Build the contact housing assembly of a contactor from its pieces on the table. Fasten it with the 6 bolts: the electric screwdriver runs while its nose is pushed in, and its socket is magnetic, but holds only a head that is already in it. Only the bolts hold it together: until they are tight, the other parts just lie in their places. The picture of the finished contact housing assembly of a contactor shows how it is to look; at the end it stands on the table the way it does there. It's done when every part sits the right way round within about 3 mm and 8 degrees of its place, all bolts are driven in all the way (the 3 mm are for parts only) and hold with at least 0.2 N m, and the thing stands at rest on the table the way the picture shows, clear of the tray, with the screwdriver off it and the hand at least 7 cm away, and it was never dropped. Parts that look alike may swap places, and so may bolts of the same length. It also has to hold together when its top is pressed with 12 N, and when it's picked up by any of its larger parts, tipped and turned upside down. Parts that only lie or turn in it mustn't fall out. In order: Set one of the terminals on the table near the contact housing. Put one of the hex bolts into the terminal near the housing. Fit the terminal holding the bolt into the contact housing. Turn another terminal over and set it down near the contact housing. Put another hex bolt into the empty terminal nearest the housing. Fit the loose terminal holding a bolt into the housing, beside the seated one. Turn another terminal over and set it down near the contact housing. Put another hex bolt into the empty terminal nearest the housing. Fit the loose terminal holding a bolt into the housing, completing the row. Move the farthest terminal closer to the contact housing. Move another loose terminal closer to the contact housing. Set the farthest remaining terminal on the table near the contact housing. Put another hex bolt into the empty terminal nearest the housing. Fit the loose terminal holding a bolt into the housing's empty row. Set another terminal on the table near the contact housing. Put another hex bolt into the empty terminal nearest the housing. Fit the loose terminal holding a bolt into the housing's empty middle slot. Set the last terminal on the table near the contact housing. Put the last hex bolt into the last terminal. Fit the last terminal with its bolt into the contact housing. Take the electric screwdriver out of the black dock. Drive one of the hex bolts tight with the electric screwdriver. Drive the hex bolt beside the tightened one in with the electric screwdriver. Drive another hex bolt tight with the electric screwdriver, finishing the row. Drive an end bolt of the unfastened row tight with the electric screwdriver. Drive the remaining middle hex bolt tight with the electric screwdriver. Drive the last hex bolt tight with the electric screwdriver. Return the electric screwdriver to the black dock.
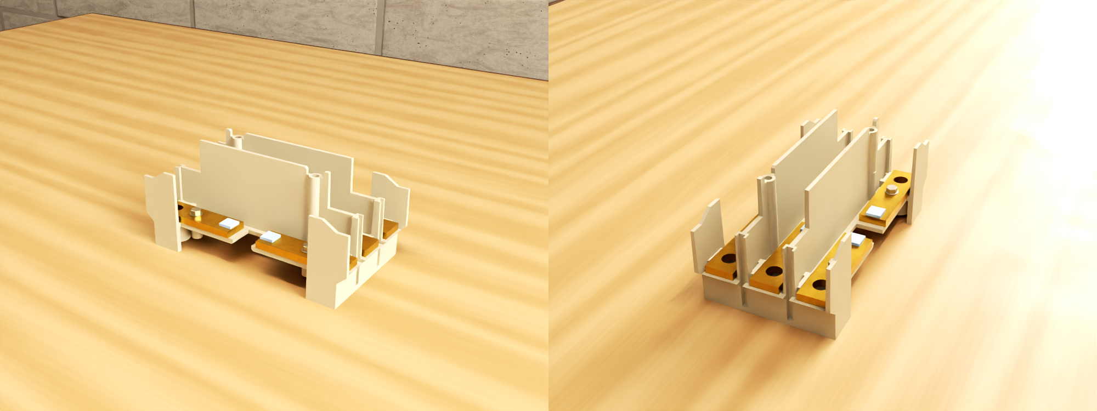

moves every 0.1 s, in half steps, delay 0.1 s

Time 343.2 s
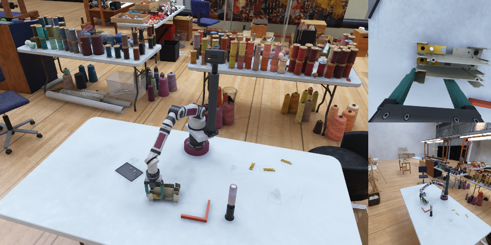C533 R461787505501600501600499492067

R500504500
hold
R500504500
hold
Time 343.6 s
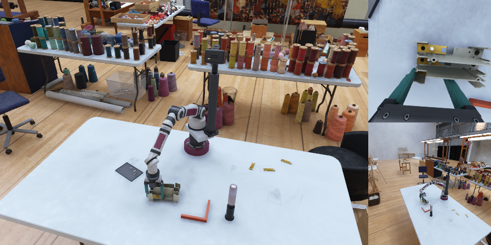C533 R461788505500600501600500492067

hold
hold
hold
hold
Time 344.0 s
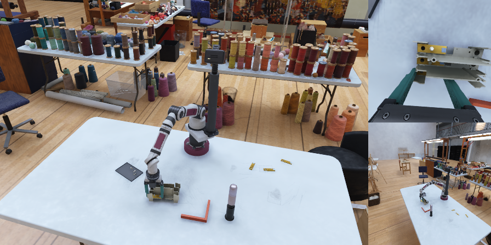C533 R461788505500600501600500492067

hold
hold
hold
hold
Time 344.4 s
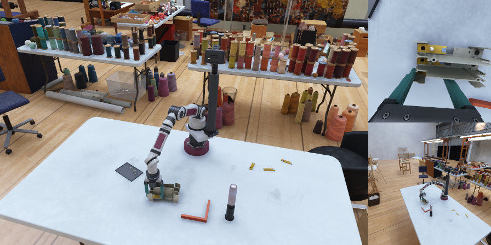C533 R461788505500600501600500492067

hold
hold
hold
hold
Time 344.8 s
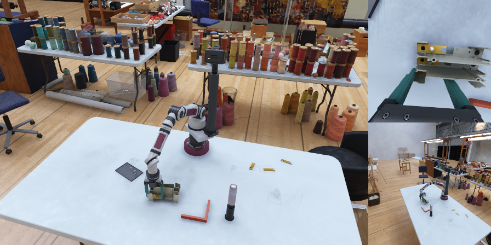C533 R461788505500600501600500492067

hold
hold
hold
hold
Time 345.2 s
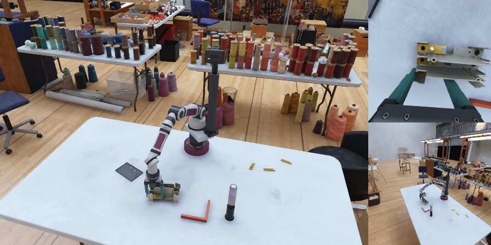C533 R461788505500600501600500492067

hold
hold
hold
hold
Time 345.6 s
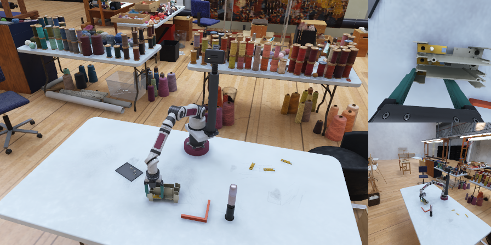C533 R461788505500600501600500492067

hold
hold
hold
hold
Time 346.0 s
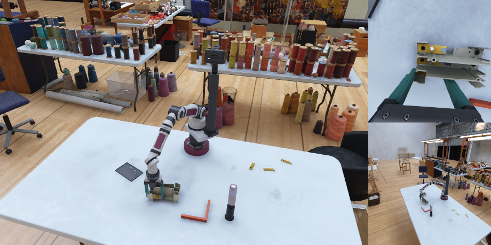C533 R461788505500600501600500492067

hold
hold
hold
hold
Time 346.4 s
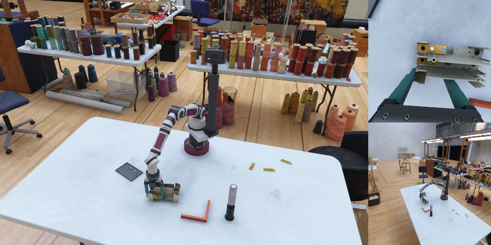C533 R461788505500600501600500492067

hold
hold
hold
hold
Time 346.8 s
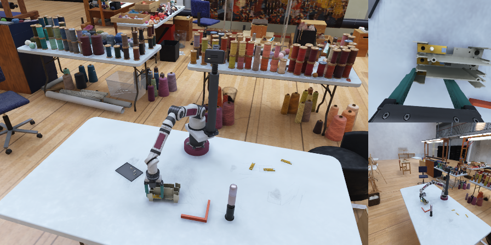C533 R461788505500600501600500492067

hold
hold
hold
hold
